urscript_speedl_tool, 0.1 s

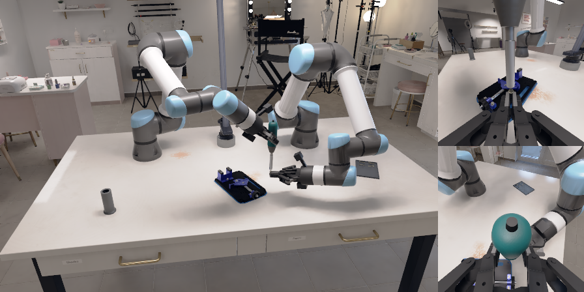R 182 533 1152, 63 67 39, 53 0 -85, 35. L 211 691 1150, -90 18 39, 40 0 92, 3. Camera 785, -1 44 90, 100 3 0

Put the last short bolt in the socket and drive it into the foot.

speedl(in_tool([-0.023, -0.001, 0.013, 0.00, 0.00, 0.00]), a=5) # right
rq_move(180) # right
speedl(in_tool([0.000, 0.000, 0.000, 0.00, 0.00, 0.00]), a=5) # left
rq_move(255) # left
